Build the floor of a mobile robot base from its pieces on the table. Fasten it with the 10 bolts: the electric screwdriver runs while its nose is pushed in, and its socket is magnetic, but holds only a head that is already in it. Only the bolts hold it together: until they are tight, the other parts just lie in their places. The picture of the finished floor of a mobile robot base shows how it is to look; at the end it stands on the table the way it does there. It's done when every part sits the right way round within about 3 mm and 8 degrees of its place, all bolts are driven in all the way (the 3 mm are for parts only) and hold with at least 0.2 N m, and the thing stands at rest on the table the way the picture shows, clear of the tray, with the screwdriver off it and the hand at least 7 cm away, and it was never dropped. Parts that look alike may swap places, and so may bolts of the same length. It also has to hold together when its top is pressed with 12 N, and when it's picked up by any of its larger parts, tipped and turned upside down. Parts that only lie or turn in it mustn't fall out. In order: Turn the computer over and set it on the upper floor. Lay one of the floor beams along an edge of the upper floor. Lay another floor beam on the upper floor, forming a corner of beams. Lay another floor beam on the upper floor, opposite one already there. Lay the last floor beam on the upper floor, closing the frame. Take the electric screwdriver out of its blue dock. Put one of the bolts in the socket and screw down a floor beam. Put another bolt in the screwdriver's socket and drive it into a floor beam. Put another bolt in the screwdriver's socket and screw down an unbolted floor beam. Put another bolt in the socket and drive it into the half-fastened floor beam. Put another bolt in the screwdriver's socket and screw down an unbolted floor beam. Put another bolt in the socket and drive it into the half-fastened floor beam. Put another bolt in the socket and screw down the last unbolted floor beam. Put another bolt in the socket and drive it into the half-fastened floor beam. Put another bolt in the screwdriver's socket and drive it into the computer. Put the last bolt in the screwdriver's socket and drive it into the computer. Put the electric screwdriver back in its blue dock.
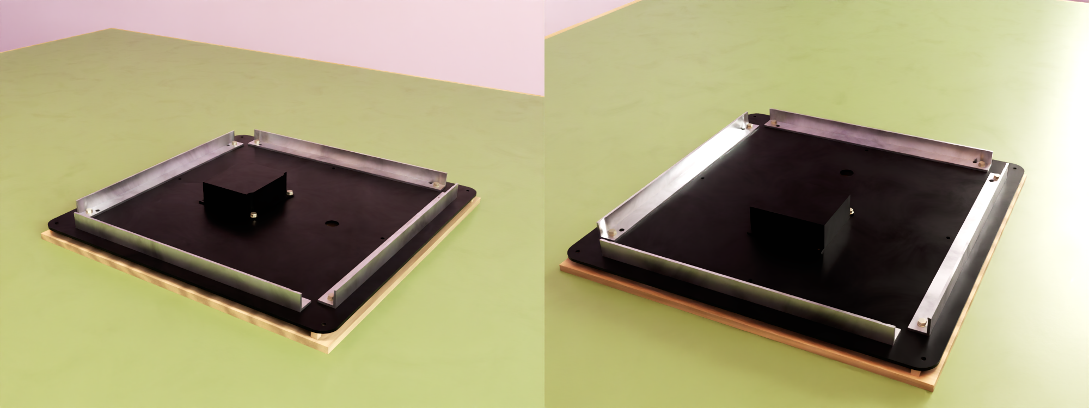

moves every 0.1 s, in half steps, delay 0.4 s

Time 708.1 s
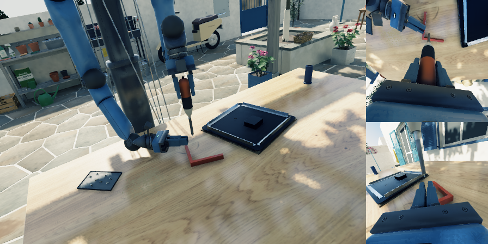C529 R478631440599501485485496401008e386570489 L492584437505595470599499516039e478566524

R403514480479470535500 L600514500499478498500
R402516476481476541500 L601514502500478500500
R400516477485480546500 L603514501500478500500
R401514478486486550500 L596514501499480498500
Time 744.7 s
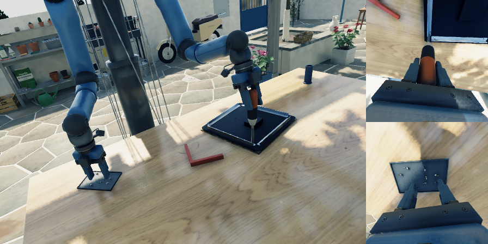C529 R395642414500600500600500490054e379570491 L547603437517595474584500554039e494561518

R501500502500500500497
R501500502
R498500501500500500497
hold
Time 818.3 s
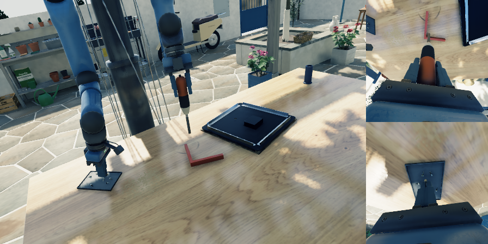C529 R403641418488599499492498400002e381570493 L486581436504595470599499512039e475566522

R601488527494496453500
R601488527496498455500
R603488526497500456500
R602486525499502456500
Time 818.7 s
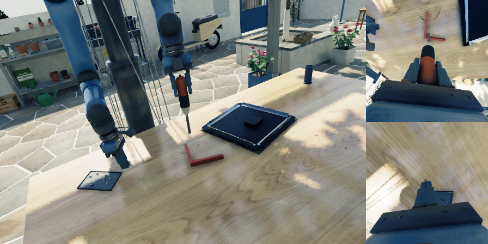C529 R425639424523597494501493400002e378571500 L486581436504595470599499512039e475566522

R601486527500506458500
R598486529502508459500
R596486529503510461500
R592486526504514464500
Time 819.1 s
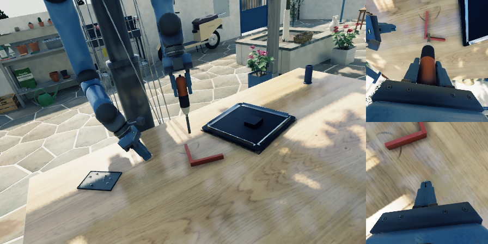C529 R445637429549586491500490400002e377571502 L486581436504595470599499512039e475566522

R583488523506514470500
R566490519504512475500
R545494513502508482500
R526496508502504489500
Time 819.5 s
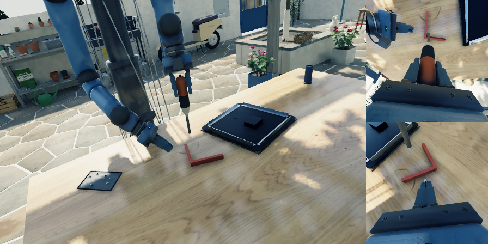C529 R470634436575565488490493401002e377571501 L486581436504595470599499512039e475566522

R512498504
hold
hold
hold
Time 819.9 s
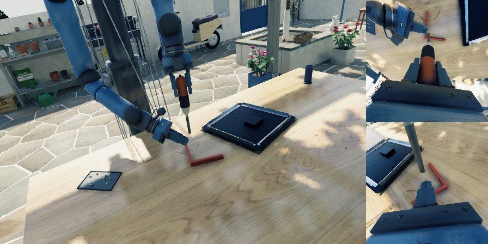C529 R482632439583554484482498402002e379571499 L486581436504595470599499512039e475566522

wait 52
L499500503
L498508505
L498512505
L497510503
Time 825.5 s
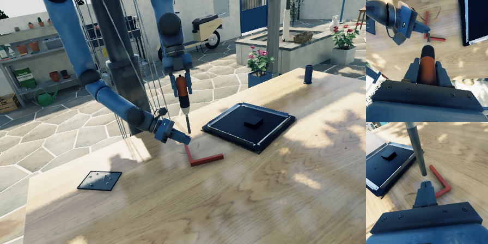C529 R484632440584552484482499402002e380571499 L486581436504595470599499512039e475566522

L499506503
R498496501 L501504502
hold
hold
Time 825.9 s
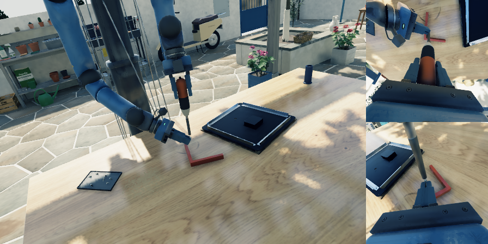C529 R484632440584552484482499402002e380571499 L485584437504595470599499512039e475566524

R500500500
hold
hold
hold
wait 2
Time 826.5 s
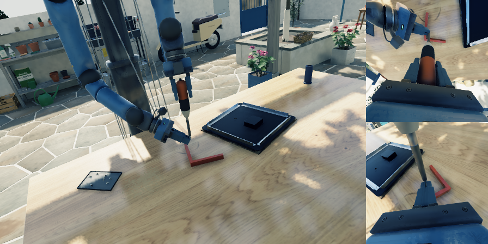C529 R483632440584552484482499402002e379571499 L485585437504595470599499512039e475566525

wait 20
L500498500
L500502500
R501498502 L500504500
L498504501
R501498502501500496500 L498504501
R503498501496500484500 L498504501
R504496501495500474500 L500506500
R506494498494500472500 L500508500
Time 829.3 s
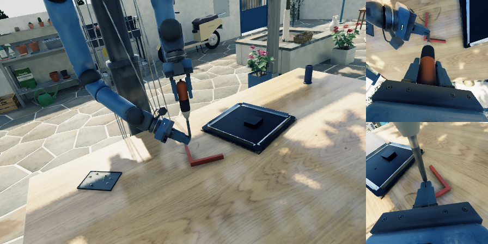C529 R484632440584552484482499402002e379571499 L485586437504595470599499512039e475566525

R504494499494500472500 L498508501
R503492501496500478500
R502492499496500484500 L498506501
R502492499496500489500 L497504499
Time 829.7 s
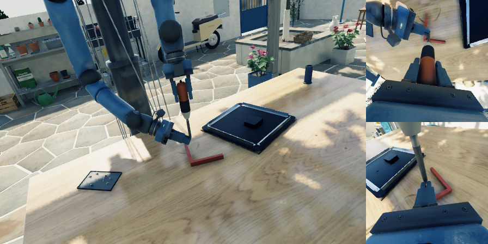C529 R484632440590541483482500402002e380571498 L485587437504596471599499512039e475566525

R502492499498500488500
R503492501498500484500
R503492501496498478500
R503492503495498474500 L501506502
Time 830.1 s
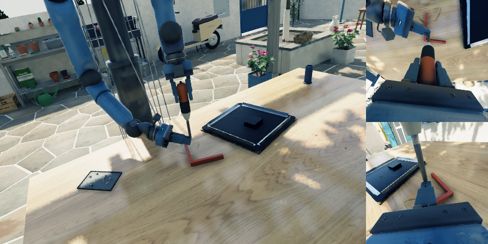C529 R485632440594527482481499402002e382571496 L485587437505595471599499512039e475567525

R503494501495500474500
R502494499494500479500 L500506500
R502492499496500482500
L500506500
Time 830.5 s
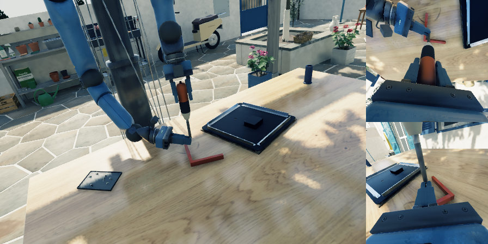C529 R485632440597515482482500402002e386570492 L485587437505596471599499512039e475566525

R501492502499500496500 L503504501
L501498502
L499496503
hold
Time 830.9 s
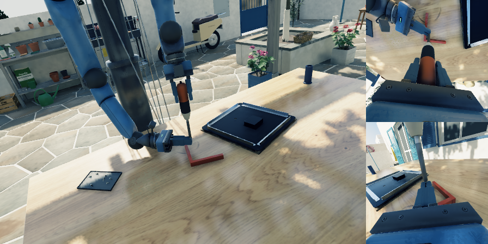C529 R486631440598501481481500402002e392568486 L485587437504595471599499512039e475567525

R498498501
hold
hold
hold
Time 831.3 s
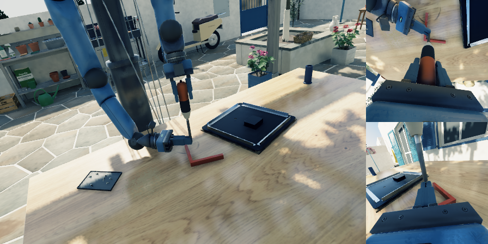C529 R486631440598501481481499402002e392568486 L485586437504595470599499512039e475566525

hold
hold
hold
hold
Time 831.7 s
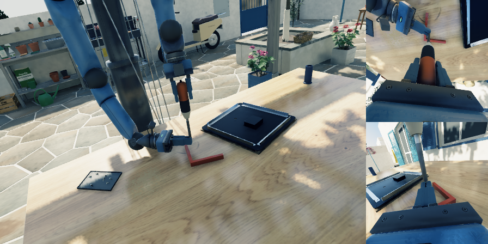C529 R486631440598501481481499402002e392568486 L485586437504595470599499512039e475566525

hold
hold
hold
hold
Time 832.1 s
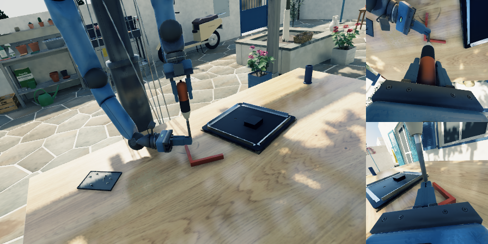C529 R486631440598501481481499402002e392568486 L485586437504595470599499512039e475566525

hold
hold
hold
hold
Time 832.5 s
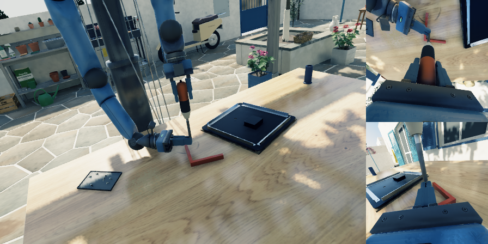C529 R486631440598501481481499402002e392568486 L485586437504595470599499512039e475566525

hold
hold
hold
hold
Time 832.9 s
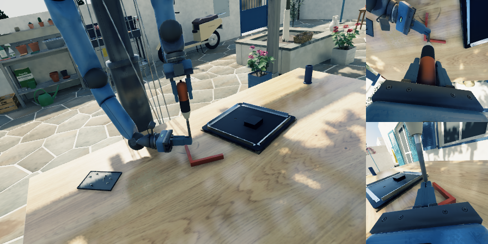C529 R486631440598501481481499402002e392568486 L485586437504595470599499512039e475566525

hold
hold
hold
hold
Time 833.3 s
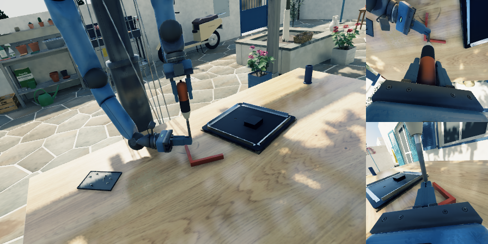C529 R486631440598501481481499402002e392568486 L485586437504595470599499512039e475566525

hold
hold
hold
hold
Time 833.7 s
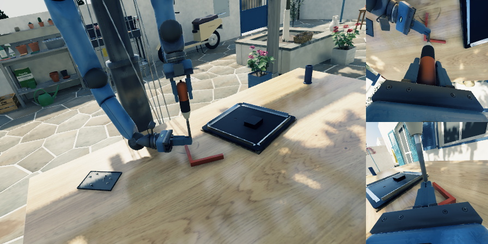C529 R486631440598501481481499402002e392568486 L485586437504595470599499512039e475566525

L500498500
L500492500
L500486500
L498478501
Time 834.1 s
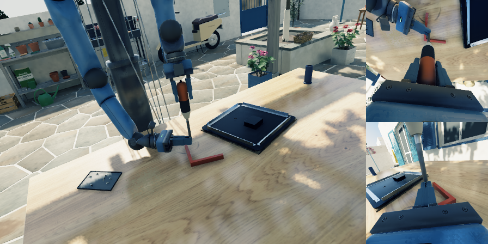C529 R486631440598501481481499402002e392568486 L485586437504595470599499512039e475566525

L500476500
L500480500
L501486502
hold
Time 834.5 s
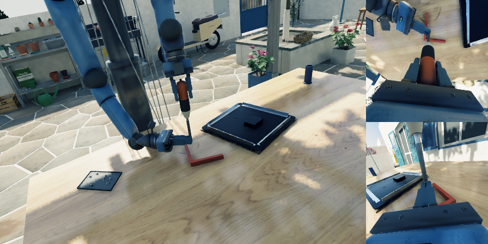C529 R486630439598500481481499402002e392568486 L485584437504595470599499512039e475566524

hold
hold
hold
hold
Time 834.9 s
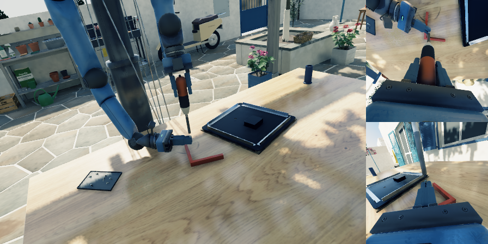C529 R486631440598500481481499402002e392568486 L485581437504595470599499512039e475566523

hold
hold
hold
hold
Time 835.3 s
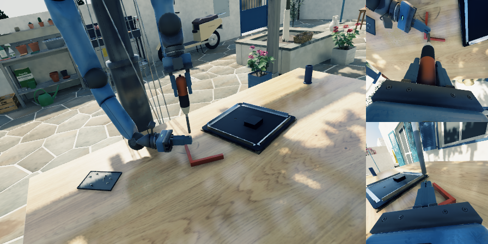C529 R486631440598500481481499402002e392568486 L486581437504595470599499512039e475566523

hold
hold
hold
hold
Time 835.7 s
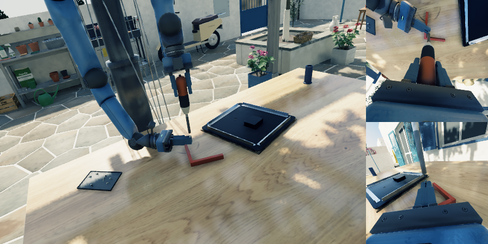C529 R486631440598500481481499402002e392568486 L486581437504595470599499512039e475566523

hold
hold
hold
hold
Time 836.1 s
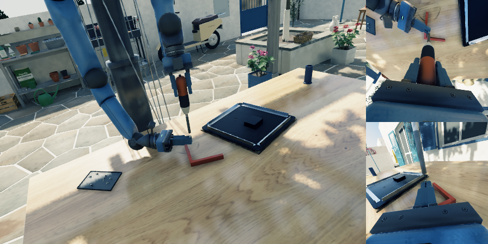C529 R486631440598500481481499402002e392568486 L486581437504595470599499512039e475566523

hold
R500500500
hold
hold
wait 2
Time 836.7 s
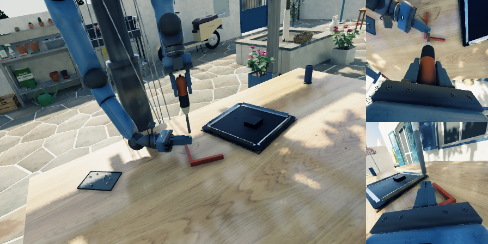C529 R486631440598500481481499402002e392568486 L486581437504595470599499512039e475566523

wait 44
R501500502501500504500 L500500500
R501500502502500510500 L501508502
R499502503505498519500 L499512503
R496502501506498530500 L499512503
R494502500506500530500 L499508503
R496498499504502524500 L500504500
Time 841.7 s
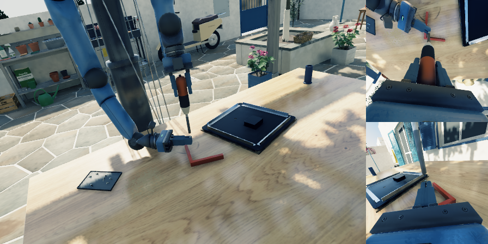C529 R486631440598502481481499402002e390569488 L486582437504595470599499512039e475566523

R498498501503502514500
L500498500
hold
hold
